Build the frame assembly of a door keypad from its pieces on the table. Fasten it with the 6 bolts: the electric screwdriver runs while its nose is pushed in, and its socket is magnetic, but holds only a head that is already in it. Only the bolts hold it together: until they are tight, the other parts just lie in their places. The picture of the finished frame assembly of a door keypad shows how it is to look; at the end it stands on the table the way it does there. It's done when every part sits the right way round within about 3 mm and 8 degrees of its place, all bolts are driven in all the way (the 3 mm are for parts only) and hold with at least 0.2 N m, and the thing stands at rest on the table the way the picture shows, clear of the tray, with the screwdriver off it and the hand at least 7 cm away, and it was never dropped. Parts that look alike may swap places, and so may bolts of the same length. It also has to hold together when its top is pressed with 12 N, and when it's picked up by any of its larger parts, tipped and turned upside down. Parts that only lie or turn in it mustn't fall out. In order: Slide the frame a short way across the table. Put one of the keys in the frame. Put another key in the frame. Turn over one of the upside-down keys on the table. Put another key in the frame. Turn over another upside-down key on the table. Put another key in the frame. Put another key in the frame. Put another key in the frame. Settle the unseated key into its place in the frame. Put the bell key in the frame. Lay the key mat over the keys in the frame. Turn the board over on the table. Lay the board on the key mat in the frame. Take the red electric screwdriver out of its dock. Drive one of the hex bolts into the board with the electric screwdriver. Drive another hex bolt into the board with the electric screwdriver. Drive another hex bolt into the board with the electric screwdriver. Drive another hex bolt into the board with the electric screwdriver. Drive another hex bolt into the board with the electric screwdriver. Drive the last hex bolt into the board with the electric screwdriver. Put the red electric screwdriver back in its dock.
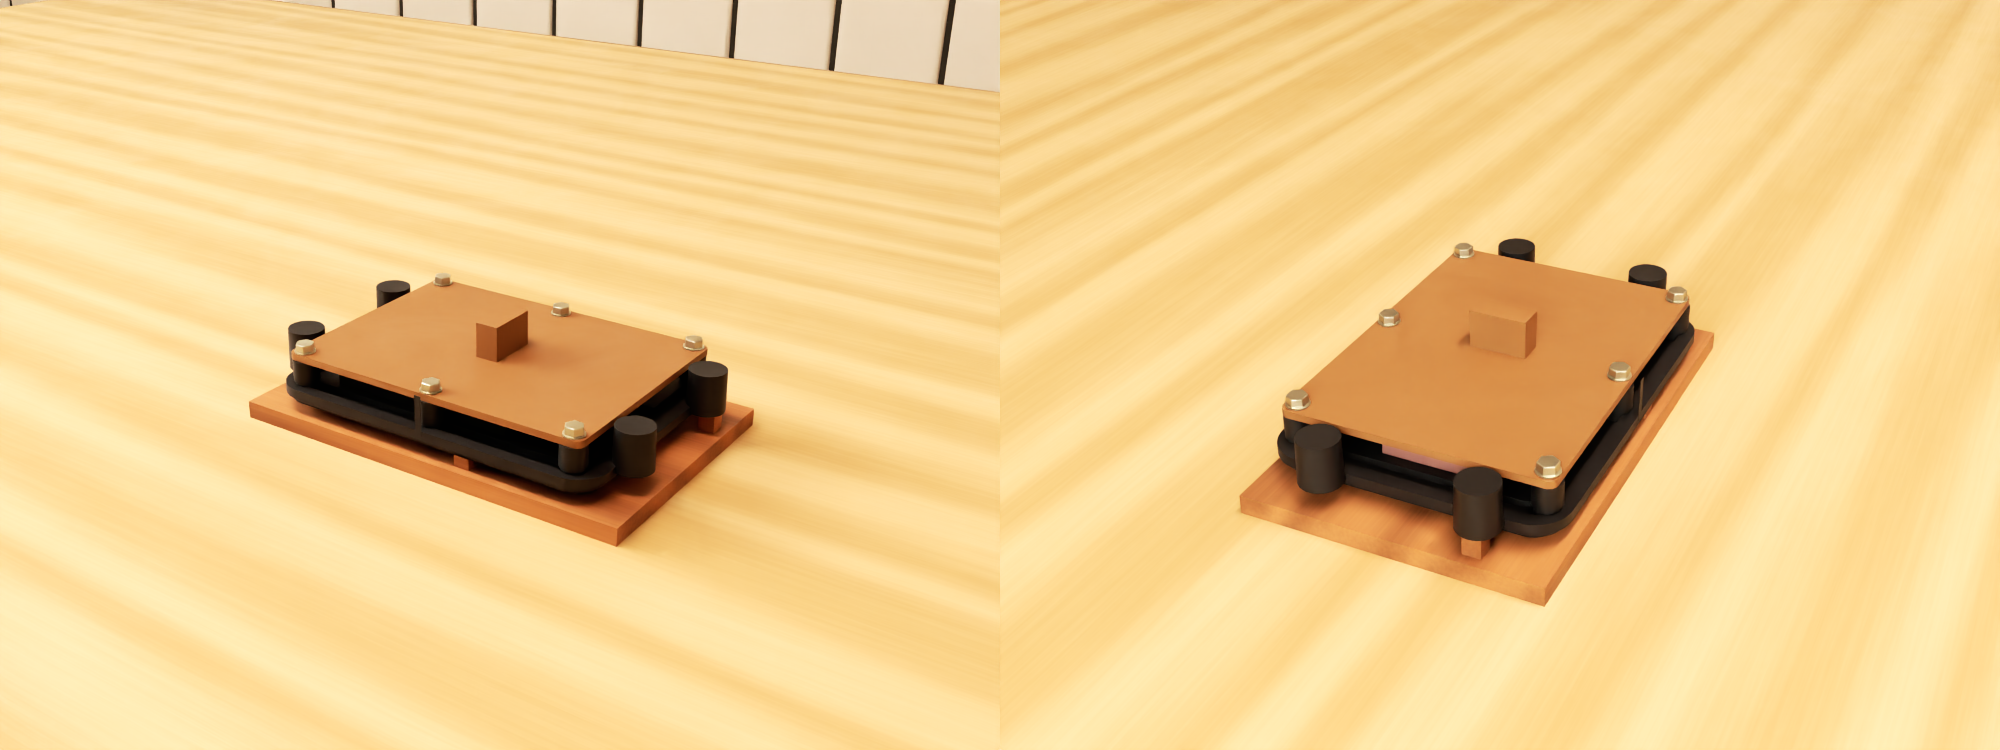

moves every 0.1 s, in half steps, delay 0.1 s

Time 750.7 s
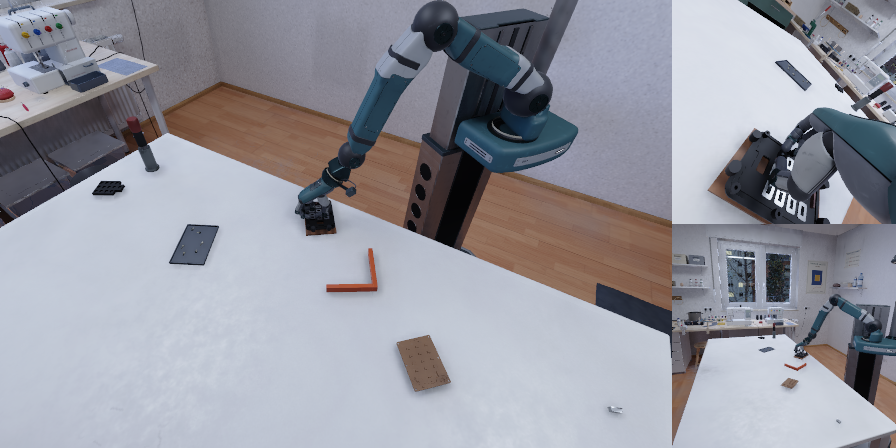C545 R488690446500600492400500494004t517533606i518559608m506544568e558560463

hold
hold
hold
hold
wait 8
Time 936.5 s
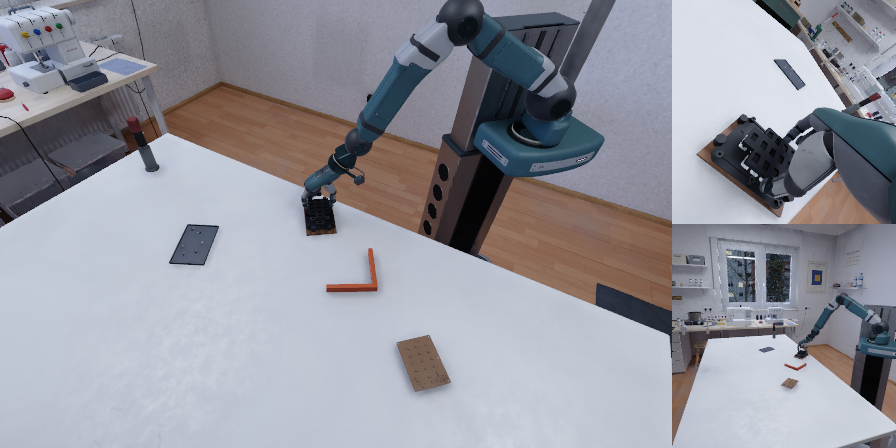C545 R493682454500600503401500488040t515509624i515583625m506545563e571557463

hold
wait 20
R500502500
R502508499t500512499
R501510497
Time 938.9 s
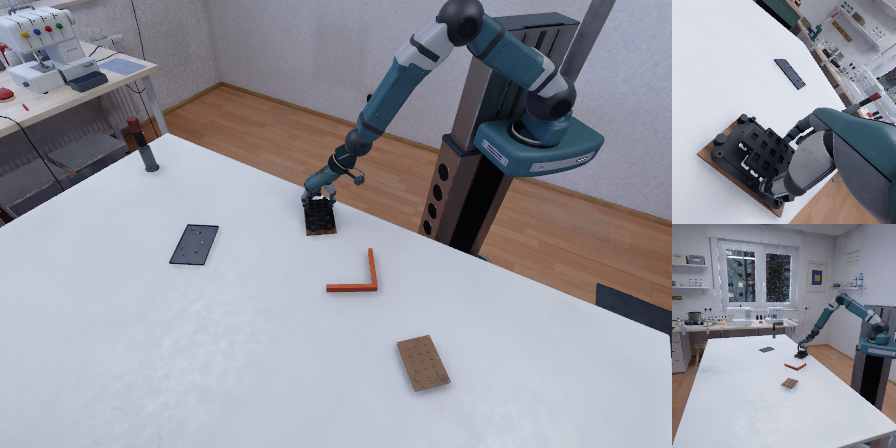C545 R493683454500600503401500488040t515509625i515583625m506545563e571557463

R499510498
R500508500
R500508500
R500506500
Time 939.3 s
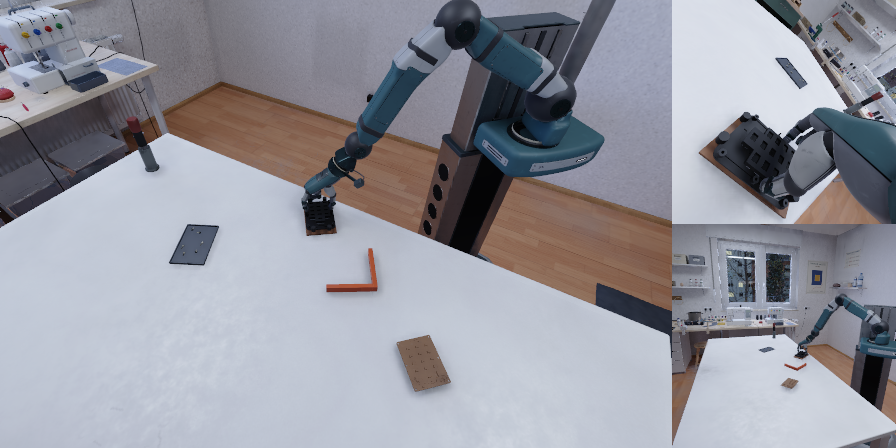C545 R493685454500600503401500488040t515509624i515583625m506545563e570559463

hold
R502502499
hold
hold
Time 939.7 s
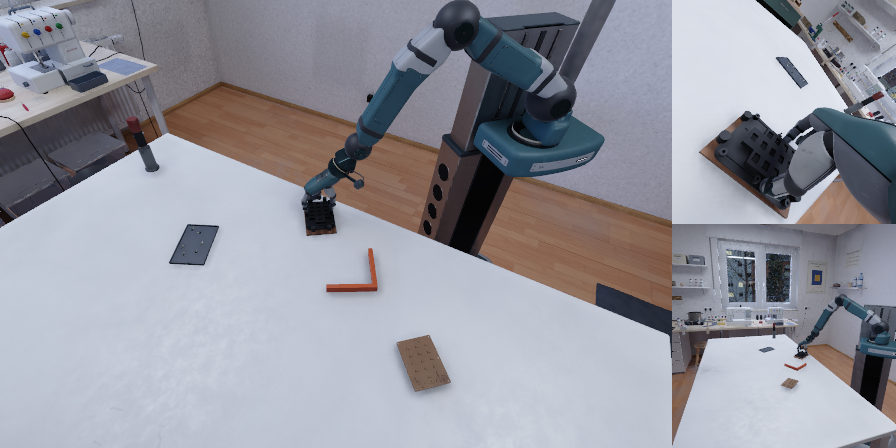C545 R493686453500600503401500488040t514509624i515583625m506545563e570559463

R501502502
hold
R498500501
hold
